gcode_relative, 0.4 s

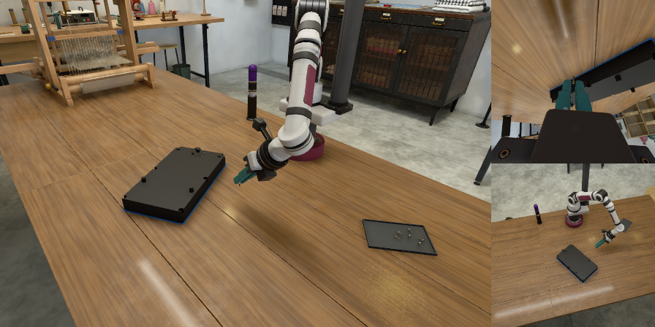R 363 101 82, 2 -67 -74, 95 -21 22, 6. Camera 803 615 538, -57 -64 -52, -75 66 1

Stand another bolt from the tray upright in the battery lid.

G91 G1 X0.7 Y-89.9 Z7.3 A-11.1 B5.2 C-3.8 S0.2
